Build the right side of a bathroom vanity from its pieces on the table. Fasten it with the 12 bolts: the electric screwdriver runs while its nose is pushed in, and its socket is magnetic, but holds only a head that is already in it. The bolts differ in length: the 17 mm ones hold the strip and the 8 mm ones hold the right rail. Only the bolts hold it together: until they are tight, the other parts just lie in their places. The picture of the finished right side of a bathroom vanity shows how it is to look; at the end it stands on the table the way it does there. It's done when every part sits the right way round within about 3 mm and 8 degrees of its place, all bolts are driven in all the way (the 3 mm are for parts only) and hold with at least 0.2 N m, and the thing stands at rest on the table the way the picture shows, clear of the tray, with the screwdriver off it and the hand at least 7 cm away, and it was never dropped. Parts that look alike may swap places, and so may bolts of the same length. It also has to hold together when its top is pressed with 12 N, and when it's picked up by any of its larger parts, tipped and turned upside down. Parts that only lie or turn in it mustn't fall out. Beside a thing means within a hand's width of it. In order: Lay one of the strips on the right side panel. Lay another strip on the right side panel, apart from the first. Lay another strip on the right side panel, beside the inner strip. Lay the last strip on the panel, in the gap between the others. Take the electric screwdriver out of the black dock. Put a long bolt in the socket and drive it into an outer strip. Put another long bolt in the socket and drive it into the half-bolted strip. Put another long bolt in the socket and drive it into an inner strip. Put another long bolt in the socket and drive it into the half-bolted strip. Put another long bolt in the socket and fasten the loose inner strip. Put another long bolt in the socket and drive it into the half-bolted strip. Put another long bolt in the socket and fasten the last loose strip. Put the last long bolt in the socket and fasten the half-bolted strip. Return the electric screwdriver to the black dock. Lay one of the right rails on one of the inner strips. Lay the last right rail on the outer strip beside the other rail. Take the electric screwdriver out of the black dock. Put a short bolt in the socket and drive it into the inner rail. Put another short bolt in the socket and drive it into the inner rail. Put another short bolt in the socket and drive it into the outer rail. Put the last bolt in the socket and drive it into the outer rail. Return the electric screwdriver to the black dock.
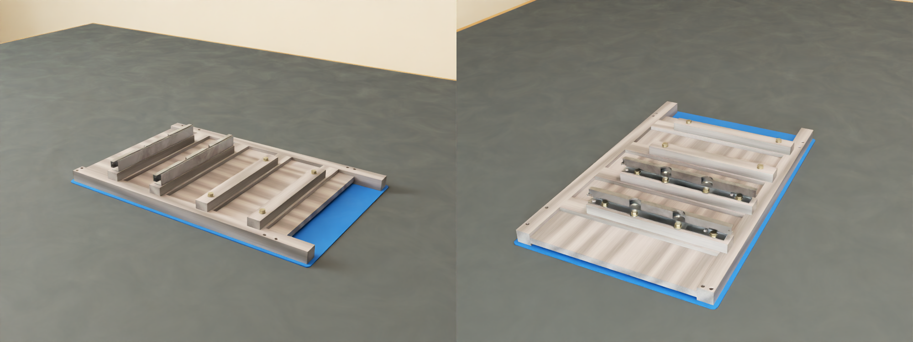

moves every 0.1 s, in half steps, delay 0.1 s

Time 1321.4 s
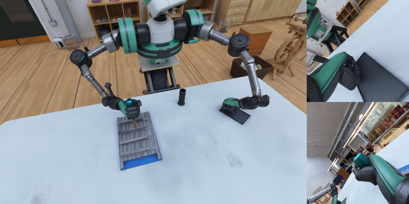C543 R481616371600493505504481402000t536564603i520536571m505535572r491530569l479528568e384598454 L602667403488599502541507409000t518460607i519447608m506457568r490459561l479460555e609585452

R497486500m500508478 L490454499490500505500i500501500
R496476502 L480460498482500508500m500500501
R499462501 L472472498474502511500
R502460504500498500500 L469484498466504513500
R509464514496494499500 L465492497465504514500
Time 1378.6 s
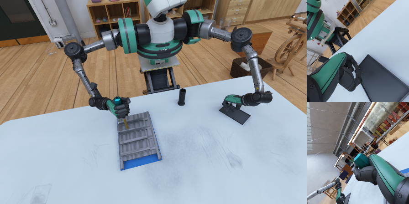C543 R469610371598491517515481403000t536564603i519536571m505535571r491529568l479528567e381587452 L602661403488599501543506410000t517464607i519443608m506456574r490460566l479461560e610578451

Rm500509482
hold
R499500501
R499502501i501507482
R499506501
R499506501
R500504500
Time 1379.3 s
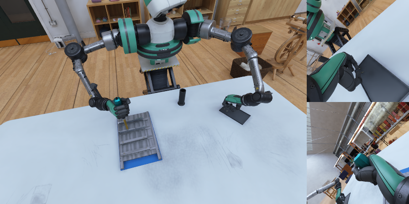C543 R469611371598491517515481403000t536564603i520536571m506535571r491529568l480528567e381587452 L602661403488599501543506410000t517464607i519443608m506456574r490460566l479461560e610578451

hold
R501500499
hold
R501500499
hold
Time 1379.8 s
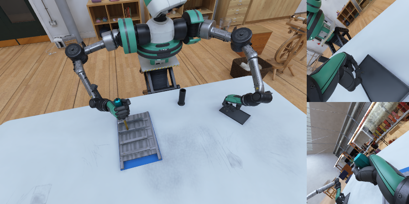C543 R469612371598491517515481403000t536564603i520536571m506535571r491529568l480528567e382588452 L602661403488599501543506410000t517464607i519443608m506456574r490460566l479461560e610578451

R500500500
R500502500
R501504501
R501504501m499509482
R500504500r498512479
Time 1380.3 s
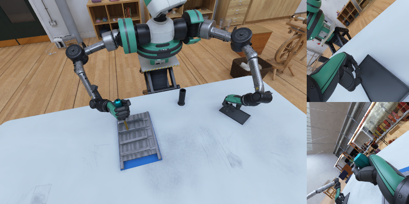C543 R469613371598491517515481403000t536564603i520536571m506535571r491529568l480528567e382590452 L602661403488599501543506410000t517464607i519443608m506456574r490460566l479461560e610578451

R500506500
hold
R500498500
Rm500509482
hold
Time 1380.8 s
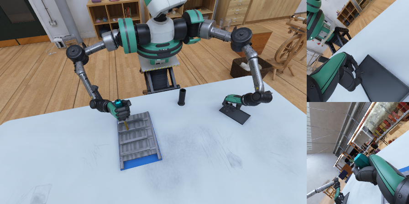C543 R469614371598492517515481403000t536564603i520536571m505535571r491529568l479528567e382590452 L602661403487599501543506410000t517464607i519443608m506456574r490460566l479461560e610578451

R499498501
Ri502507482
hold
Rl498511480
hold
hold
hold
hold
Ri501507482
Rl499511480
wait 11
Ri500507481
Rl498511480
hold
hold
hold
Rr499513480
R500502500
R500504500i501507482
R500508500l499511480
R500508500
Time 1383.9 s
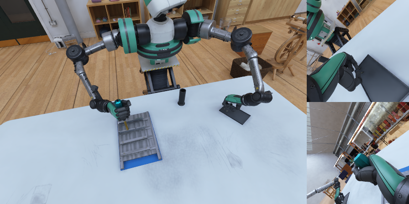C543 R469614371598492517515481403000t536564603i520536571m505535571r491530568l479528567e382590452 L602661403487599501543506410000t517464607i519443608m506456574r490460566l479461560e610578451

R500508500
R501508501
R503508500
hold
hold
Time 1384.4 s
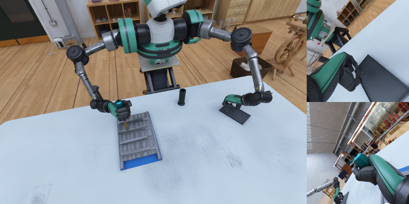C543 R470615371598493517515481403000t536564603i520536571m505535571r491529568l480528567e382591452 L602661403487599501543506410000t517464607i519443608m506456574r490460566l479461560e610578451

R500506500t498510494
hold
hold
hold
R500506500
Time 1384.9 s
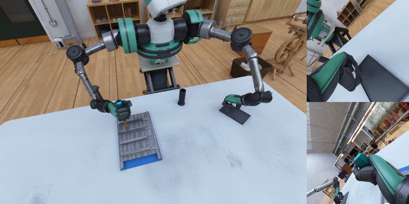C543 R470615371598493517515481403000t536564603i520536571m505535571r491530568l480528567e382591452 L602661403487599501543506410000t517464607i519443608m506456574r490460566l479461560e610578451

R500508500r498512480
hold
R500508500t498510493
R500508500
hold
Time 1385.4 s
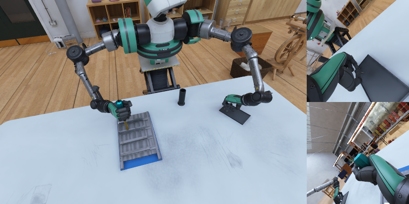C543 R470615371598493517515481403000t536564603i520536571m505535571r491529568l480528567e382591452 L602661403487599501543506410000t517464607i519443608m506456574r490460566l479461560e610578451

R499510499
hold
hold
hold
R500508500l498511480
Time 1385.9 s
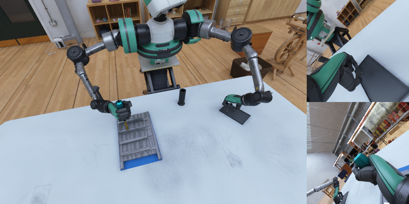C543 R470616371598493517515481403000t536564602i520536571m505535571r491529568l480528567e382592452 L602661403487599501543506410000t517464607i519443608m506456574r490460566l479461560e610578451

R500510500
hold
hold
R499508499
hold
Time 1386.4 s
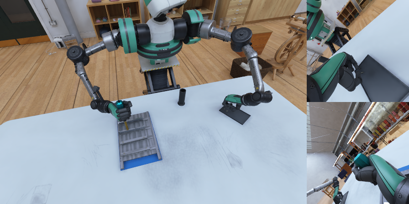C543 R470616371598494517515481403000t537564602i520536571m505535571r491529568l480528567e382592452 L602661403487599501543506410000t517464607i519443608m506456574r490460566l479461560e610578451

R499510499503502497500i501507482
hold
hold
L499510499500504500500
L499522499500510500500
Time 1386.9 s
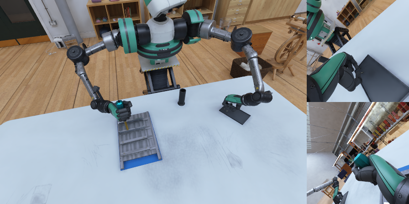C543 R470616371598494516515481403000t537564602i520536571m506535571r491529568l480528567e382592452 L602661403487599501543506410000t517464607i519443608m506456574r490460566l479461560e610578451

Rl499511480 L499526499501512499500
Rt497510494 L499524499501510499500
L499518499
L499516499500502500500
hold
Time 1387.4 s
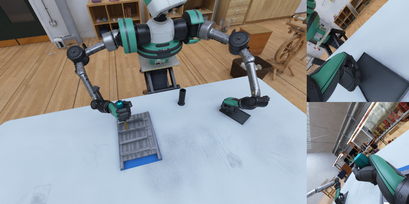C543 R470616371598494516515481403000t536564602i520536571m506535571r491529568l480528567e382592452 L602667403488599503535507407000t517464607i519443608m506456574r490460566l479461560e607582449

hold
L500500500
Rl498511480
hold
hold
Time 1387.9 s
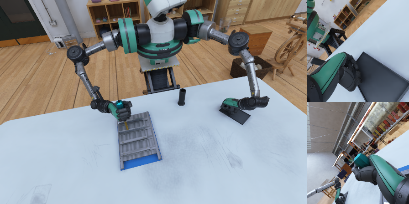C543 R470616371598494516515481403000t536564602i520536571m506535571r491529568l480528567e382592452 L602668403488599503535507407000t517464607i519443608m506456574r490460566l479461560e607582449

L499500499
L499502499
L499504499
L499504499
L500504500
